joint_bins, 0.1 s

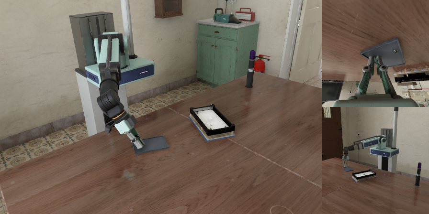R joints 31 78 39 38 30 -69 103, 592 -201 28, 40 31 -86, -61 79 0, 6. Torso joints 605. Base. Camera 1396 -670 658, -72 53 -44, 61 79 -5

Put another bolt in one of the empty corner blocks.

128 127 128 128 128 128 128 0 128 128 128 128
